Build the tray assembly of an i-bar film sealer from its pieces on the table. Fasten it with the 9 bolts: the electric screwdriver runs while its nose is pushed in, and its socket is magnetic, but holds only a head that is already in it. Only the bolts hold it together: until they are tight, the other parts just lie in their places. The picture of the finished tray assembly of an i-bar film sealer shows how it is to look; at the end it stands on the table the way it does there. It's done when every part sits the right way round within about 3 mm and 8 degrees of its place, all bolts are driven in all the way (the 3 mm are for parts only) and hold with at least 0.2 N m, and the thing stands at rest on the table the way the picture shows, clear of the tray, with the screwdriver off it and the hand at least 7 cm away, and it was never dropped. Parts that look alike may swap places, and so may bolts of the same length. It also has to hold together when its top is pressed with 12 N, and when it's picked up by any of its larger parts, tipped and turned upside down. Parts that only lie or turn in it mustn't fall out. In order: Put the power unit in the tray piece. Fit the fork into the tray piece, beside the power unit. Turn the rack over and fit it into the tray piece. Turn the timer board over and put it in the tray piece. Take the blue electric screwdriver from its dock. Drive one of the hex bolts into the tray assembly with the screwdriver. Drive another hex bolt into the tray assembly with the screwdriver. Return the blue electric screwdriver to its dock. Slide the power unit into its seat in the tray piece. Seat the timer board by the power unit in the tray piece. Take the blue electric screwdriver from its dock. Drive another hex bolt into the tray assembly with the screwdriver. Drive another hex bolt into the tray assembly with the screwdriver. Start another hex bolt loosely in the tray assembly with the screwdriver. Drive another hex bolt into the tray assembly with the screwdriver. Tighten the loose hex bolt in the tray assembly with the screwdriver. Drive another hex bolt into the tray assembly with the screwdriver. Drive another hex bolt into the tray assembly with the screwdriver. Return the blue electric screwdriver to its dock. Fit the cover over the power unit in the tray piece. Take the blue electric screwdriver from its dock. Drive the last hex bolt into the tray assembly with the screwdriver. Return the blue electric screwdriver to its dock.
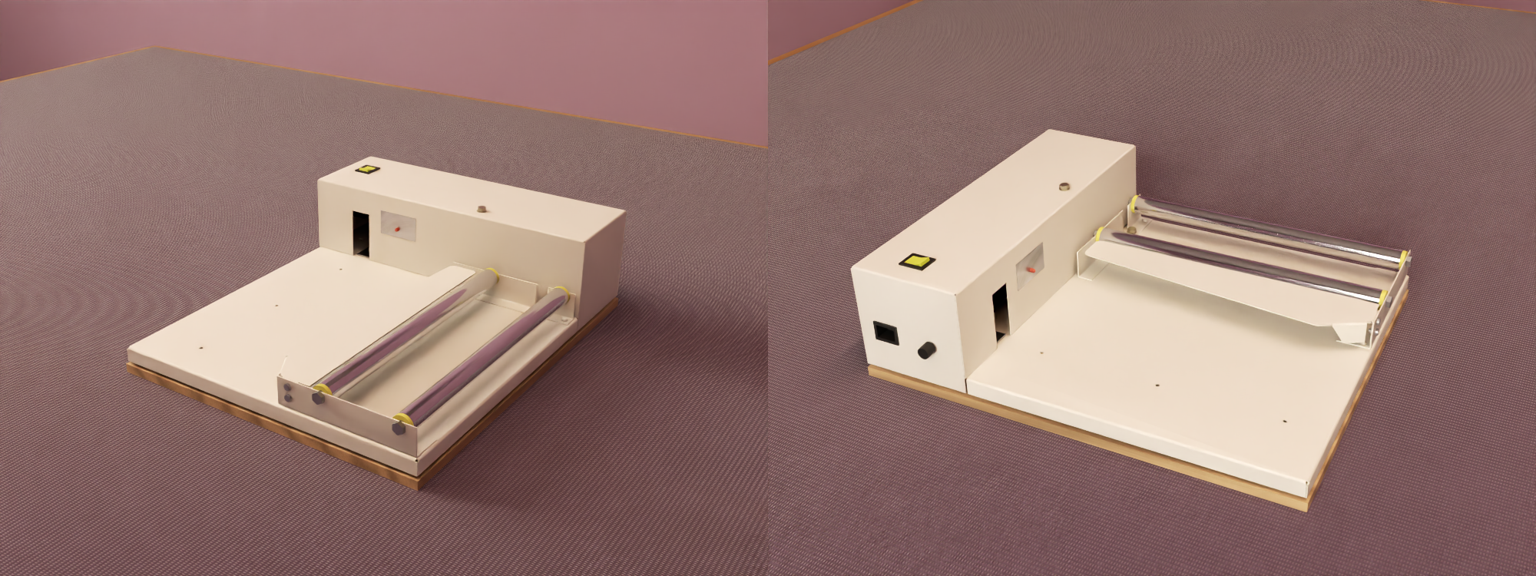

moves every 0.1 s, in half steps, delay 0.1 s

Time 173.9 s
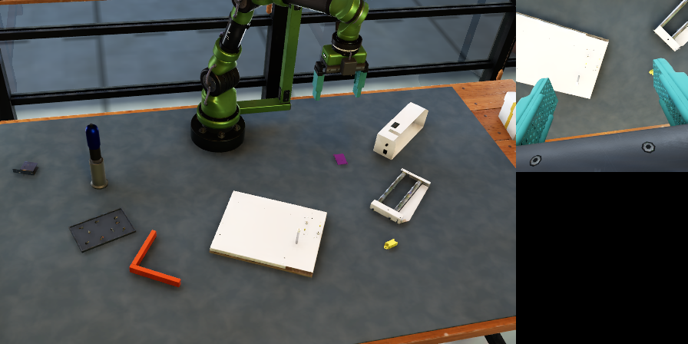C542 R567720563500600499598500521094e512682614

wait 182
R500500500500502500465
R505504497500510500500
R509510491498518500500
R516518486498530498500
R523522481498540498500
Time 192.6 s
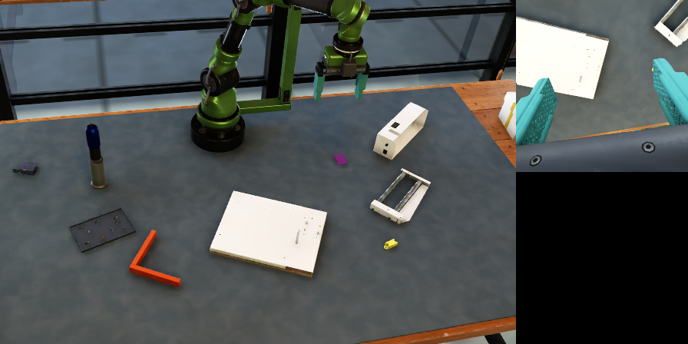C542 R568721562500600499599500511081e513682613

R528526476498548498500
R530528474496552497500
R532530474496554497500
R532532476499556496500
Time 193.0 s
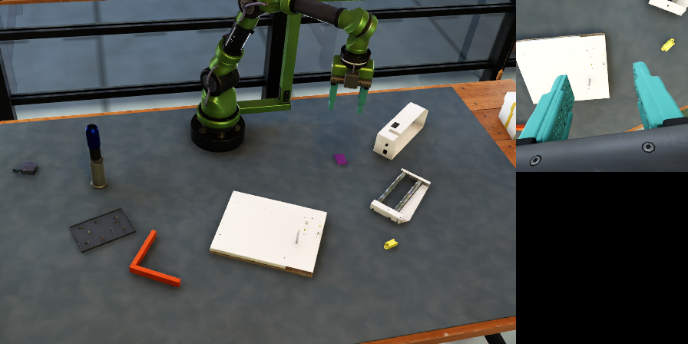C542 R575727556501600497597498474059e518685609

R530536476499556496500
R528538474499554496500
R528538474497554495500
R528538474497556493500
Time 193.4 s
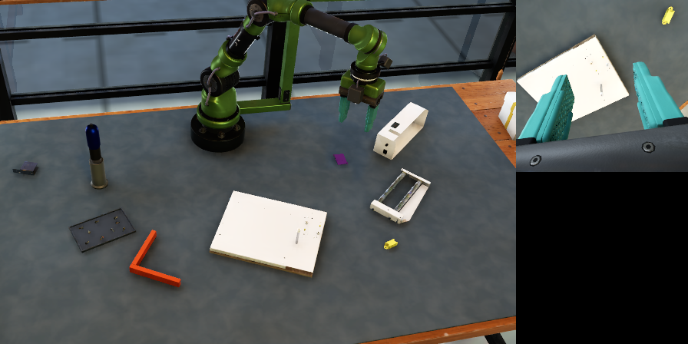C542 R581735551502600495577495437059e524688605

R530540472499556494500
R533544470499554494500
R532548472499554494500
R532548474499556494500
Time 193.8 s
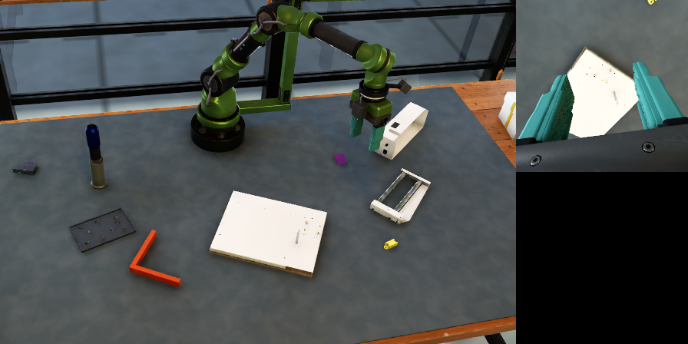C542 R588744545504600492544491411059e531693602

R530548474499556494500
R530550474499554494500
R530552474499554492500
R532554476499554492500
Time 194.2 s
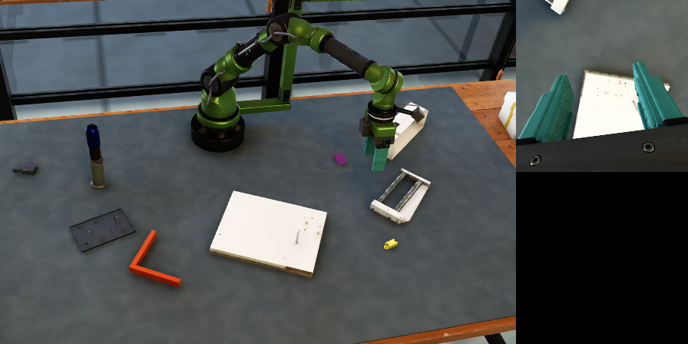C542 R595756539505599490503490401059e537699598

R530552474501556492500
R530554474501556492500
R528558474499554492500
R528562474499554490500
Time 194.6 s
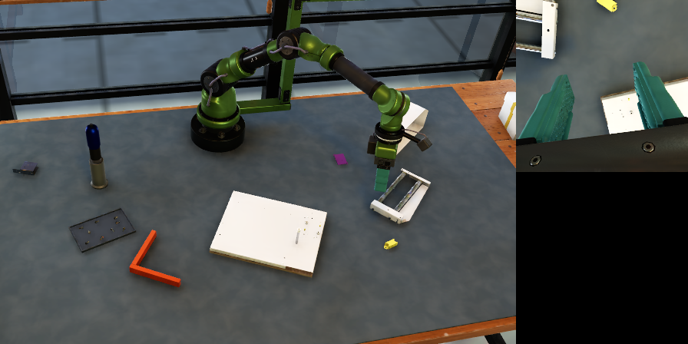C542 R602768533507599488462492408059e544708595

R528564474501554490500
R528564476501552490500
R525562477499548492500
R523554481501542492500
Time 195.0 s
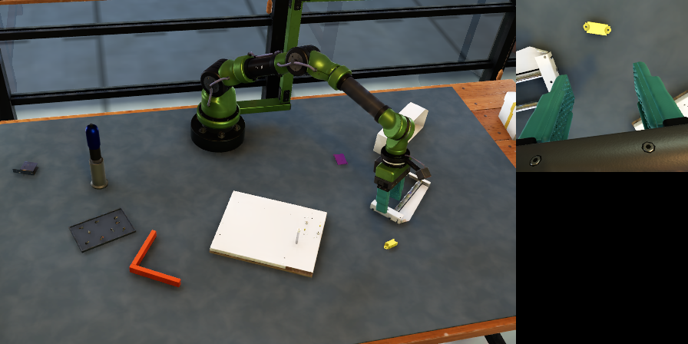C542 R608782528508599486428497431059e550718591

R518540486501532494500
R512526488501522496500
R507512495
R502504498
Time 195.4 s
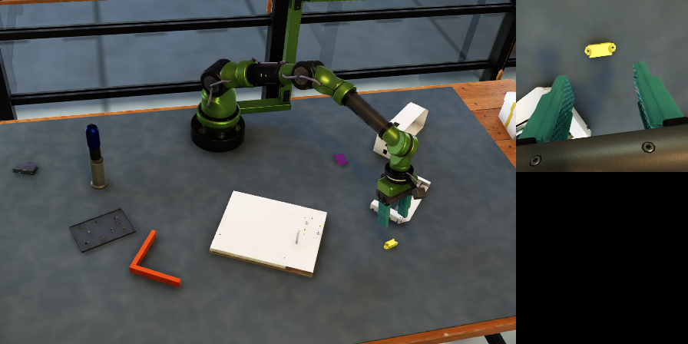C542 R612790525509599485415500448059e553725589

R502500500498500500500
hold
hold
hold
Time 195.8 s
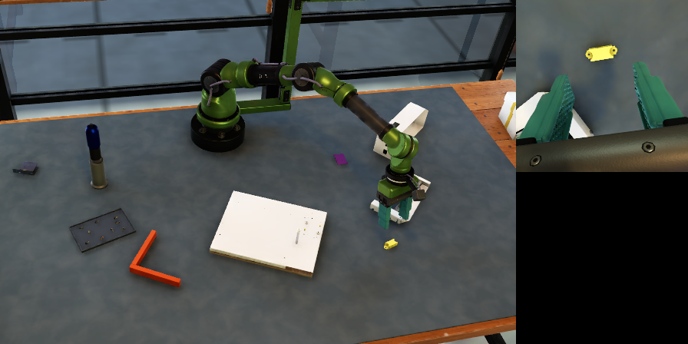C542 R612790525509598484415500448059e553724589

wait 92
R500500500500500500486
R500508498
R503520496
R505536495
R505548493
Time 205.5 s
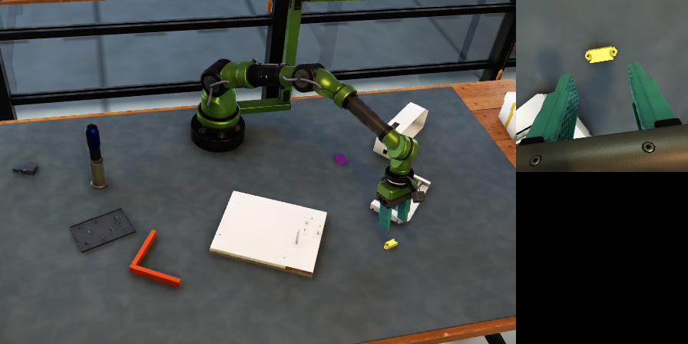C542 R612793524509598485415500448045e554727588

R505550493500502500500
R507548493
R505540495
R503532496
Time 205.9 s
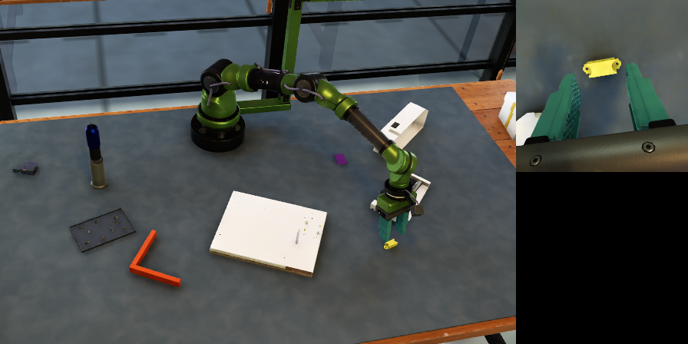C542 R614804523509598485414500449045e555734586

R503524496
R502516498
R500508498
hold
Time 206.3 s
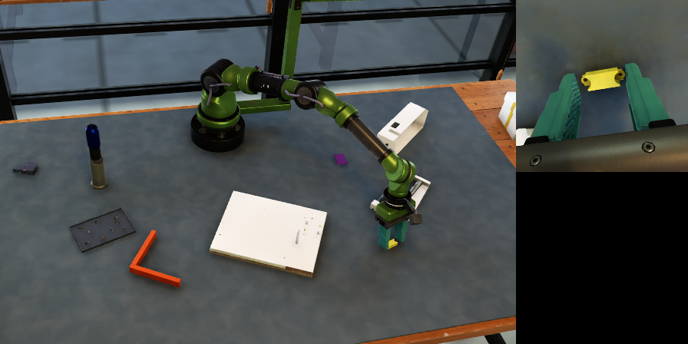C542 R614808522509598485414500449045e555736586

hold
R500500500500500500460
R500500500500500500460
R500500500500500500460
R500500500500500500460
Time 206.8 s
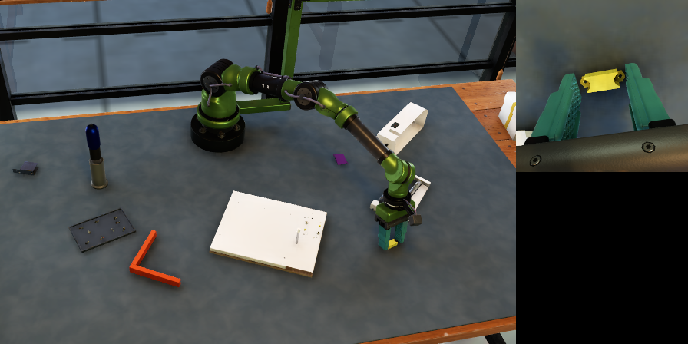C542 R614809522509598485414500449034e555736586

hold
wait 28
R500496500
R500490500
R496482499500496500500
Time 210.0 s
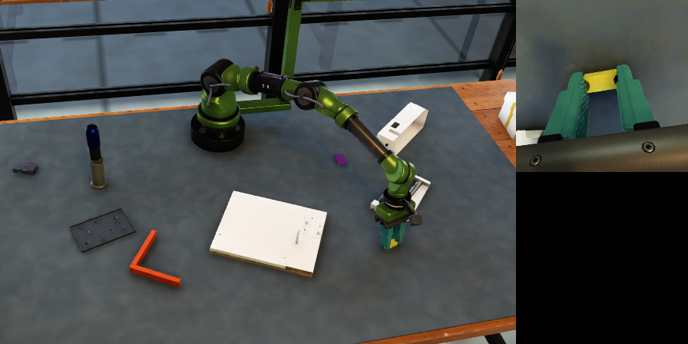C542 R614808522509598485414500449030e555736586

R492474501500488502500
R486470502502480502500
R476468501503470505500
R468466499503462507500
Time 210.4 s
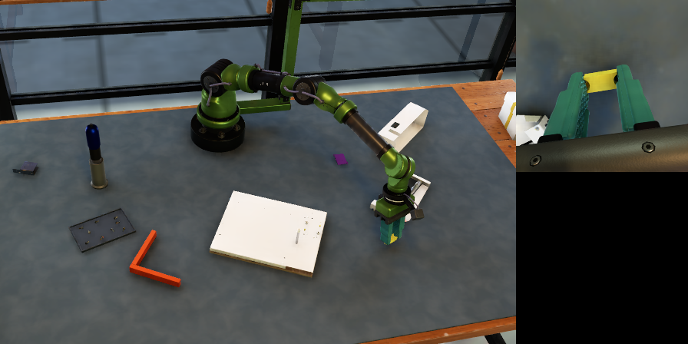C542 R611802522509599486421499439030e553730586

R461470503503454507500
R457474502503450507500
R457474502503448507500
R457476504503446505500
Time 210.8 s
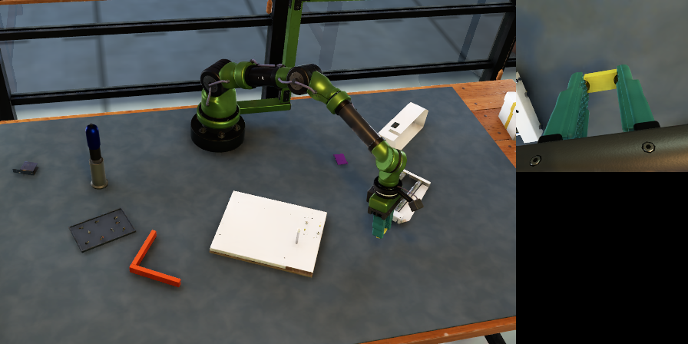C542 R603796522508599491447497415030e548721585

R457478502503446505500
R456482500503446505500
R455488502504446503500
R457490502504446503500
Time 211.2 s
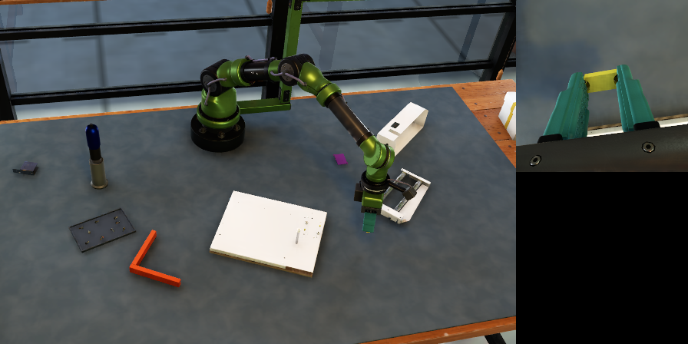C542 R593791523508600497486498401030e541714583

R458492500504446503500
R457494502504448501500
R457496502504448499500
R457498502504446499500
